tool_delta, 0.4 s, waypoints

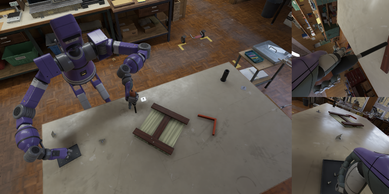R -579 1092 392, -3 97 22, 100 1 10, 0, tips 18 40 106, 20 52 108, 6 45 64, -10 42 58. L -70 808 584, 83 33 -45, 51 -10 86, 0, tips 65 -96 78, 21 -30 74, 5 -26 66, -11 -25 62. Base. Camera 1119, -4 79 61, 100 5 0

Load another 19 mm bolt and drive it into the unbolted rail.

R500500498500500500501t501503499i500498498m500500501r500500500 L500500498499500500500t499500501i500500496m500497495r500496496
